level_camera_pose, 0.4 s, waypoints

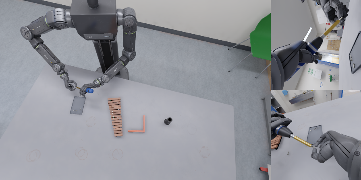R -427 1072 478, 80 59 -14, -32 21 -92, 0, tips 15 30 91, 15 49 92, 5 37 59, -8 33 52, -19 34 47. L -338 1006 387, -36 33 -87, 78 63 -8, 0, tips 14 -48 101, 18 -58 104, 4 -34 103, -10 -49 102, -23 -47 90. Base. Camera 1137, 5 92 40, 100 -5 0
R393768369580559486468521408000t500500500i500500500m500500500r500500500l500500500 L416751347464533413578563492000t500500500i500500500m500500500r500500500l500500500 B500500500

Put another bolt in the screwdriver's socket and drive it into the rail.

R393768369580559486468521408003t500498500i499502500m500500503r500501503l501499503 L416751346464534413578563492000t498488494i500502500m500504498l500500499
